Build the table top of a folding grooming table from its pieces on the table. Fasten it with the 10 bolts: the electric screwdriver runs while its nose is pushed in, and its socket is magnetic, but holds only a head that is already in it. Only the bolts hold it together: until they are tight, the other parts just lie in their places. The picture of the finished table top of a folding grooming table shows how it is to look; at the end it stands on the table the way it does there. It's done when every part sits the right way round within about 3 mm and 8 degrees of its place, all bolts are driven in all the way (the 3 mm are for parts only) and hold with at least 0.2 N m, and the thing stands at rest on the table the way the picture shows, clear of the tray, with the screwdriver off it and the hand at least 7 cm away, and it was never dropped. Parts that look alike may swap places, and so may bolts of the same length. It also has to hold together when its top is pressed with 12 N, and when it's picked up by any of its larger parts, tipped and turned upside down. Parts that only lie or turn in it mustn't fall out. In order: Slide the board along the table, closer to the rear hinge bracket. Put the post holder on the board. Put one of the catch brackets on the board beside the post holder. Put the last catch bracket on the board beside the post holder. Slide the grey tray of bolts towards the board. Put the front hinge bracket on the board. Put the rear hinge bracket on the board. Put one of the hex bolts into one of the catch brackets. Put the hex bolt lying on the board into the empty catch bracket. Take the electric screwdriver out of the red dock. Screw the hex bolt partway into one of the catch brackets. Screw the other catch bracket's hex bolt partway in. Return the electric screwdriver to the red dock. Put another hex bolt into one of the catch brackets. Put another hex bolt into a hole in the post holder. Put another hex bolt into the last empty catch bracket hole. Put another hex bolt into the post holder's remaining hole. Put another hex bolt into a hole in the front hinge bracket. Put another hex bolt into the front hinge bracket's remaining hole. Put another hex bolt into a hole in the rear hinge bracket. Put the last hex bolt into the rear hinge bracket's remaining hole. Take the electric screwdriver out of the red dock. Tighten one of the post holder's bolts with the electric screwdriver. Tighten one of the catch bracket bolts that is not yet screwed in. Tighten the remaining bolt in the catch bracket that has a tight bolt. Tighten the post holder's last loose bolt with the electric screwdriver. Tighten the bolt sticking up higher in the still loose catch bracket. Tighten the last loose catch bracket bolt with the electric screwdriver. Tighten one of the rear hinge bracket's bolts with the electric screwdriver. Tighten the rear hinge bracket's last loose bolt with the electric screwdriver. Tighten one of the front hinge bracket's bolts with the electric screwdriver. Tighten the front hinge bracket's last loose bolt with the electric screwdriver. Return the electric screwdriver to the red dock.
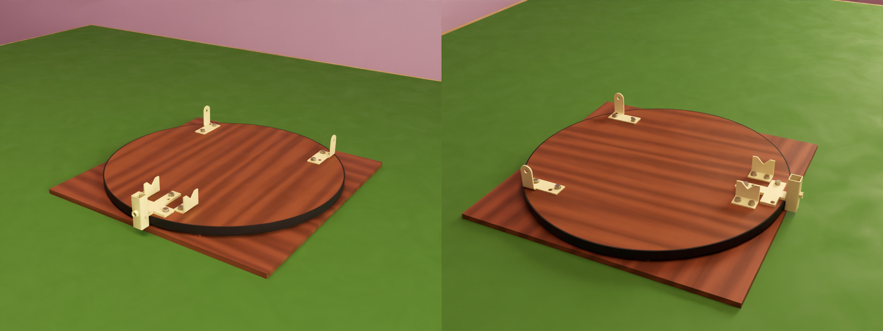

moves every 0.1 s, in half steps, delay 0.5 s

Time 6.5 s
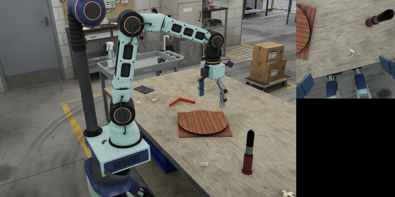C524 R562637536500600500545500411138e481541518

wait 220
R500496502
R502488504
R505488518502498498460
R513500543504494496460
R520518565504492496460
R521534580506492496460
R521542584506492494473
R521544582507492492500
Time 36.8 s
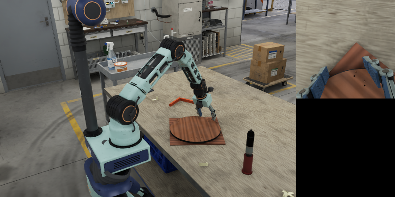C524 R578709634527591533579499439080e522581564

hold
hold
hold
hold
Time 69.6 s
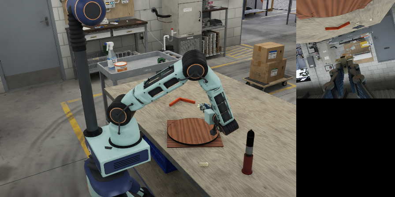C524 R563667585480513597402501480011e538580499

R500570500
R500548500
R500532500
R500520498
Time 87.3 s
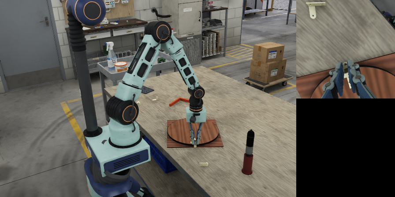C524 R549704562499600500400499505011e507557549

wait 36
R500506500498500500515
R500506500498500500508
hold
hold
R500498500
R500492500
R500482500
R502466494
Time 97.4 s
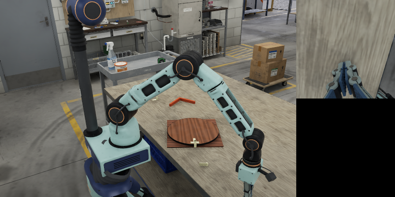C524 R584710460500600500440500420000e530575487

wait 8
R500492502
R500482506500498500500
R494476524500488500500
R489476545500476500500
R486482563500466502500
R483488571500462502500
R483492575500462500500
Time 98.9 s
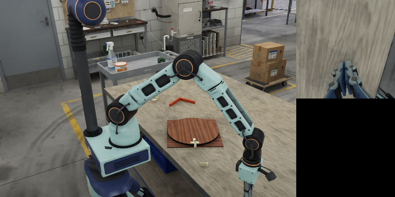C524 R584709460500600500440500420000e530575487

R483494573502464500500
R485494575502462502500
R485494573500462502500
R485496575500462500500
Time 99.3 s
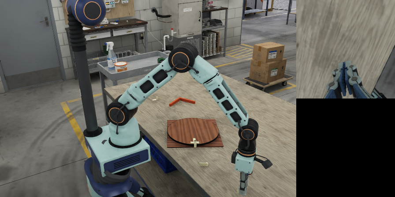C524 R581704470500600500456500410000e527569491

R485496573502462500500e489486517
R485496573502462500500
R485496573500464500500
R485496575500464500500
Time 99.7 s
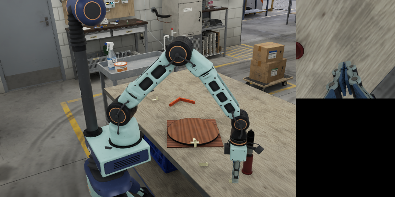C524 R578703486500600500483500401000e524565497

R485496573500462500500
R485494571502462500500
R483494573502462500500
R483494573500462500500
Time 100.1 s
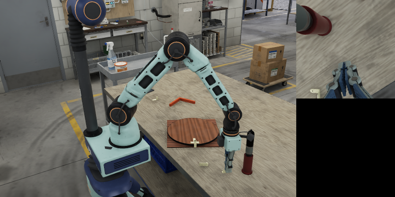C524 R575702502500600500512500401000e522562502

R483496575500462502500
R483496575500462502500
R485496573500464500500
R483496575500462500500
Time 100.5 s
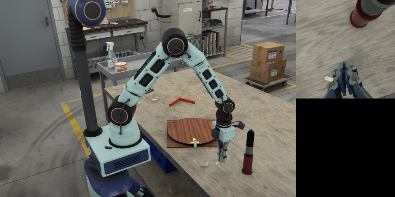C524 R572701518501600500539500408000e521560508

R483496573502462500500
R483498573502464500500
R483498573502464500500e505504520
R485498573500462500500
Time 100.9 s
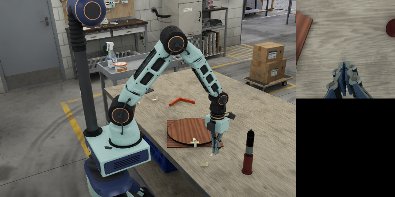C524 R568700534500600500563500423000e520559514

R485496573500462500500
R483496575500462500500
R483494573502462498500
R485494571502464498500
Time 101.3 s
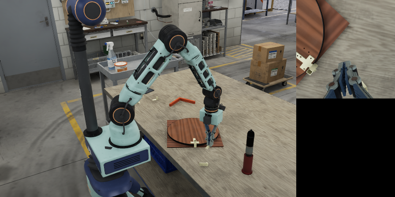C524 R565699549500600500582500443000e520559520

R488494567500466500500
R488496553500472500500
R492498538502482500500
R495498518502490500500
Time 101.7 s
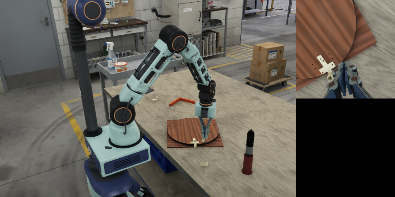C524 R561699566500600500595500469000e521560526

hold
hold
hold
hold
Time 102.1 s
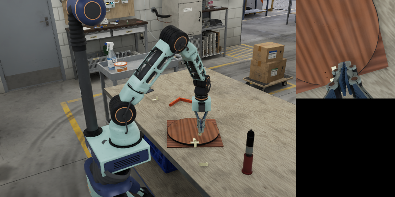C524 R559697579501600500600499492000e522562531

R500500500498500500500
hold
hold
hold
hold
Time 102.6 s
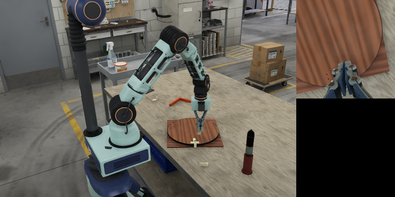C524 R559697580501600501600499494000e522562532

hold
hold
hold
hold
hold
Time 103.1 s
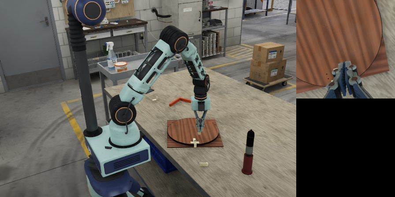C524 R559697580501600500600499494000e522562532

hold
R500502496
R499508490
R499516482
R498522474
R498526476
R499526486
R500520496
R500514500
R500508500
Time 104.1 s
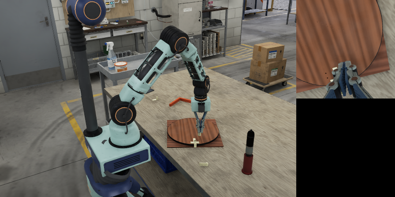C524 R559699578501600500600499495000e523563532

R500504500
hold
R500502500
hold
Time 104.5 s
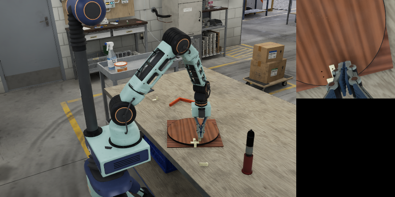C524 R558704574500600500600500494000e525564532

hold
hold
hold
hold
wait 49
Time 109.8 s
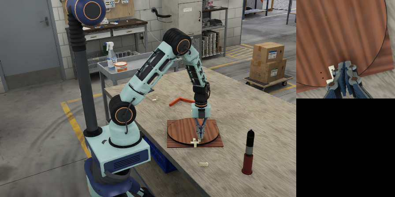C524 R558705574501600500600499495000e525565532

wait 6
R500502500500500500514
R500502500500500500503
R500498500
R500488500
R496474500500496498500
R490460503500486496500e477476482
R480458507498468494500
R467474510497446488500
R457492513493430484500
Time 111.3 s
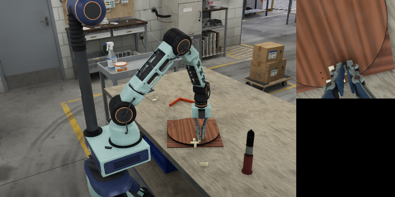C524 R558705574501600500600499495008e525565532

R453502515491426483500
R453506515489426485500
R453508513487426485500
R453506515485426483500
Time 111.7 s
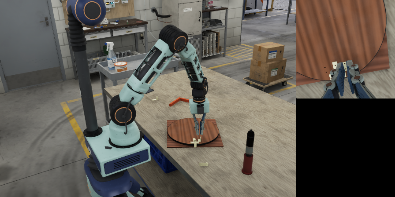C524 R556698575504600500600496506008e520560529

R453506515483428483500
R455506513481428485500
R457506513479432487500
R461504511481442487500
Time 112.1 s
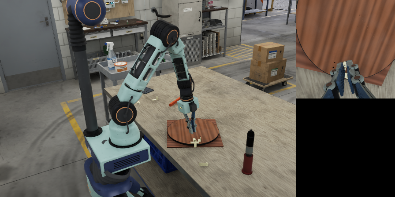C524 R547697578516599499581487557008e512556534

R471504508485458489500
R484502505490474493500e499504510
R494502502
hold
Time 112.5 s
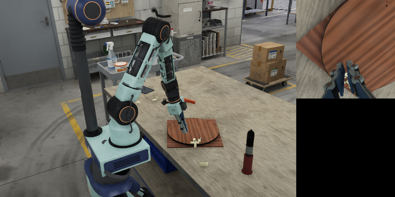C524 R537699582528596499537490592008e504553543

hold
hold
hold
hold
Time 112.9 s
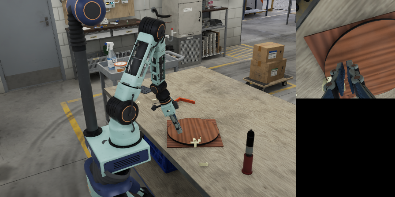C524 R531699584536593499504499600008e501554547

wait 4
B500502500
B500505500
B500508500
B500510500
B500512500
B500514500
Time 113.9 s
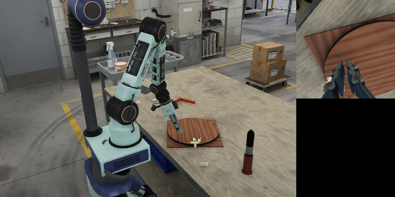C524 R531699584536593499503500600008e502554547

B500516500
B500519500
B500521500
B500523500
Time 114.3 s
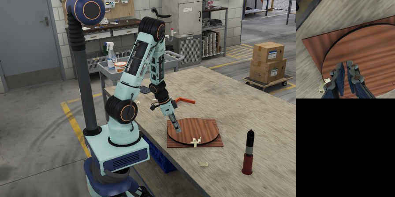C524 R529699586536593499503500600008e500554550

B500525500
B500527500
B500529500
B500531500
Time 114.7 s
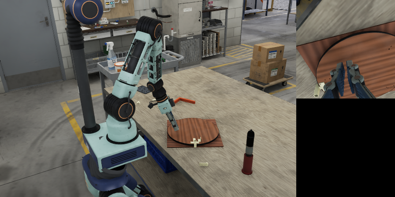C524 R526699593536593499503500600008e497554556

B500532500
B500534500
B500535499
B500536499
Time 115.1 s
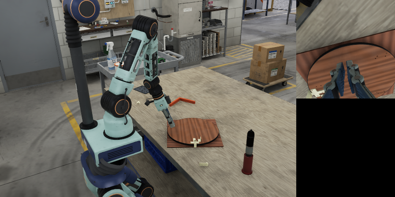C524 R522699602536593499503500600008e493554566

B500537500
B500537500
B500538500
B500540500
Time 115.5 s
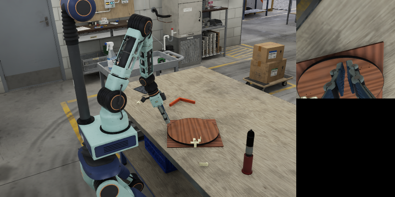C524 R516699615536593499503500600008e486554578

B500541500
B500540500
R500500500 B500540500
B500541500
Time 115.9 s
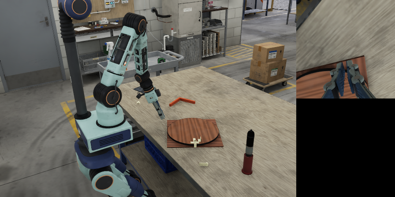C524 R509699629536593499503500600008e479554593

B500540500
B500540500
B500540500
B500540500
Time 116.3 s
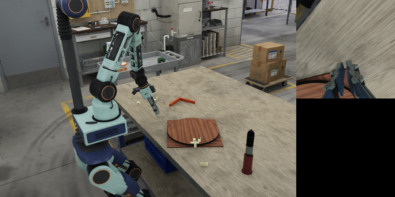C524 R501699645536593499503500600008e472554608

B500539500
B500537500
B500537500
B500535499
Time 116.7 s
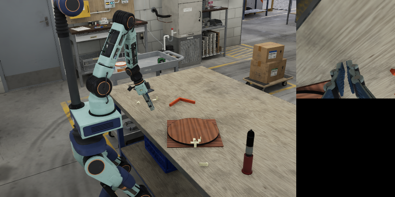C524 R493699660536593499503500600008e464554624

B500534499
B500533500
B500531500
B500529500
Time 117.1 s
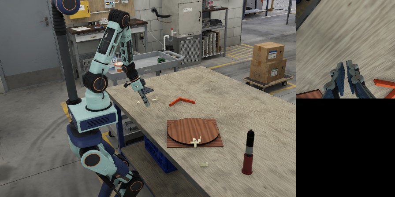C524 R486699675536593499503500600008e457554639

B500528500
B500526500
B500524500
B500522500
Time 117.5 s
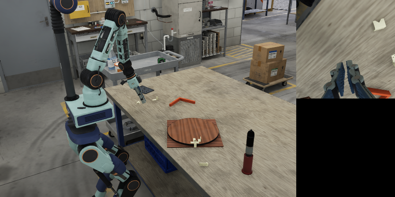C524 R480699689536593499504500600008e450554652

B500519500
B500517500
B500515500
B500513500
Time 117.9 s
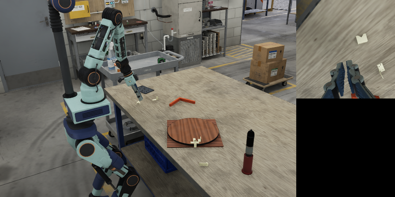C524 R474699700536593499504500600008e445554663

B500510500
B500508500
B500506500
hold
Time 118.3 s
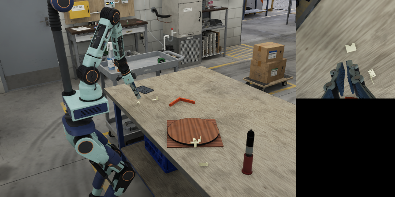C524 R470699707536593499504500600008e441554671

hold
hold
hold
hold
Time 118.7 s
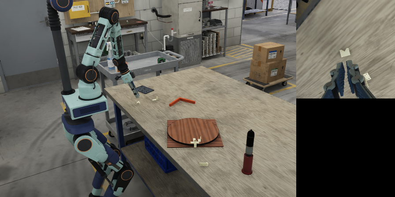C524 R468699712536593499504500600008e439554675

hold
hold
hold
hold
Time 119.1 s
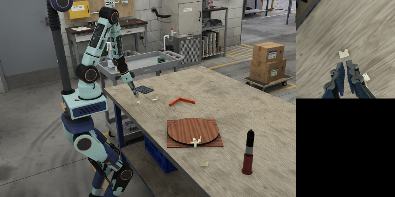C524 R468699712536593499504500600008e439554676

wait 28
R498500498500500500540
R493498491500500500540
R489498487500500500537
R493498491
hold
R500500500
hold
hold
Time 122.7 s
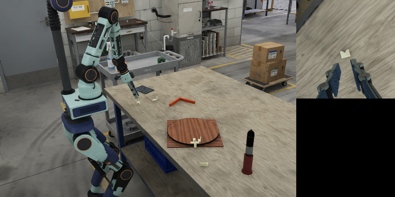C524 R467699711536593499504500600034e438554675

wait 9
R500502500500500500488
R500516504
R501532508500498500500
R503542508
R504544506
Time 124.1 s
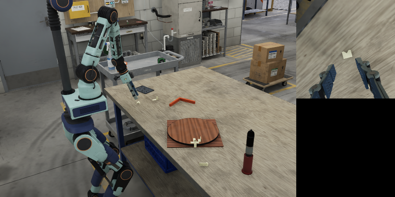C524 R466699710536593499504500600049e438553675

R506536506
R508524503
R504512498
hold
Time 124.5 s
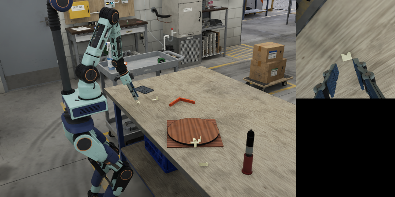C524 R466703711536593499503500600037e440556678

R500502500
R500502500500500500463
hold
hold
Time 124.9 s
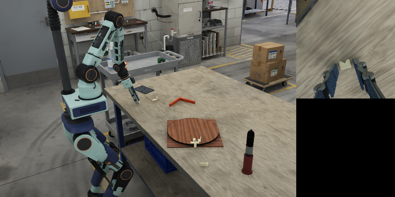C524 R468710712536593499503500600037e445562684

hold
hold
hold
hold
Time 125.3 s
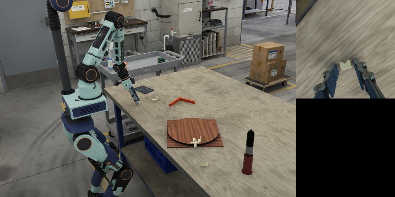C524 R468711712536593499503500600035e445562684

hold
hold
hold
hold
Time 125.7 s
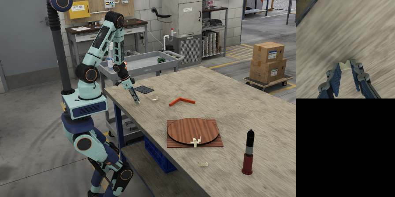C524 R468711712536593499503500600023e445562684

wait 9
R502496500
R502486498500502500500
R509480493502512500500
R515480485502526500500
R521484479504534500500
R524488477504536500500
R524492477504536498500
R524494477502538498500
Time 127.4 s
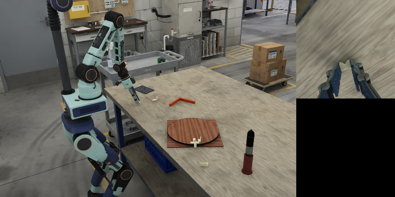C524 R468709712536593499503500600023e445561683

R524494477502538498500
R526494478504538496500
R524496477504538494500
R524498477504538494500
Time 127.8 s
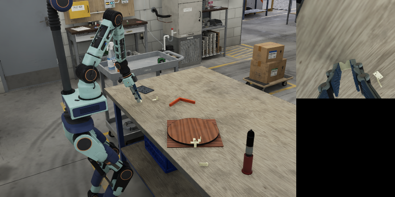C524 R472706708535593494526497597023e444558679

R524498477502538494500
R524496475502538494500
R524496477502536494500
R523498479503536492500
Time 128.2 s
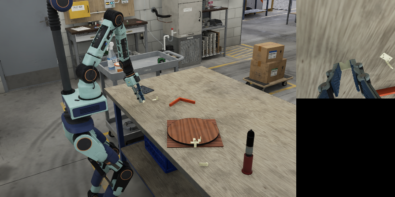C524 R477704703534593486551494586023e445558678

R524498477503536492500
R524496477503536490500
R524496477503536490500
R524498477503536490500
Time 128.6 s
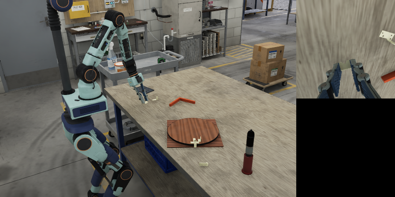C524 R482704697533592479573489567023e447559677

R524498477503536490500
R524498477501536488500
R523496479501536488500
R523496479501536486500
